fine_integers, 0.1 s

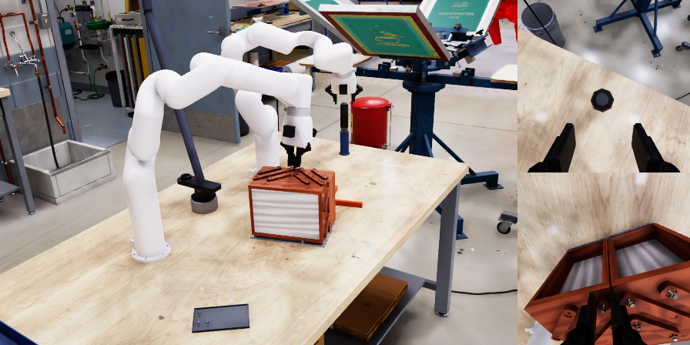R 352 92 230, -2 -19 -98, 100 -4 -1, 16. L 219 688 270, -22 45 -87, 90 44 0, 62. Camera 1299 -1315 907, -57 73 -39, 80 59 -7
35208,9216,23043,21718,20804,-2204,1633,21942,68776,26976,-14183,-22631,-3776,6243

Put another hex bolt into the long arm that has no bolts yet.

35208,9216,23144,21714,20807,-2207,2104,21947,68771,26981,-14186,-22632,-3772,6243
